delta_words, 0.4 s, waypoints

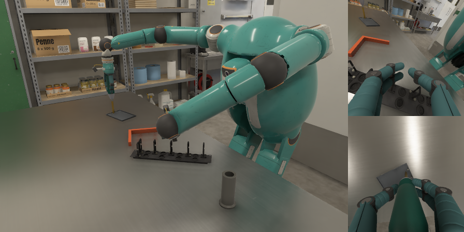R -353 354 1338, -2 100 0, -43 -1 90, 26, tips 0 -22 145, 12 20 146, -12 22 146. L -3 395 866, 8 47 88, 97 -23 4, 8, tips 0 13 146, 12 -12 147, -12 -13 147. Base. Camera 1259, -1 36 93, 100 2 0

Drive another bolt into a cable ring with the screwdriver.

R right 2 near 2 ccw 29 close 14t500526489i500479492m500477490 L right 0 cw 1 open 1t500500500i500500500m500499501 B500500500
